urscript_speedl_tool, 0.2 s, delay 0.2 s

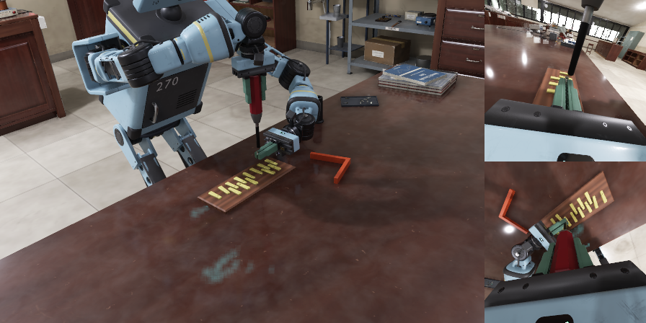R -1 467 1223, -1 100 0, -92 -1 -39, 34. L 0 653 1223, -73 8 -68, -69 0 73, 2. Base. Camera 731, -4 48 88, 100 8 0

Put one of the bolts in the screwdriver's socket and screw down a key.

speedl(in_tool([0.012, 0.013, 0.019, 0.00, 0.00, 0.00]), a=5) # right
rq_move(254) # right
speedl(in_tool([0.002, 0.002, 0.001, 0.00, 0.00, 0.00]), a=5) # left
rq_move(244) # left
set_base([0.000, 0.000, 0.00])
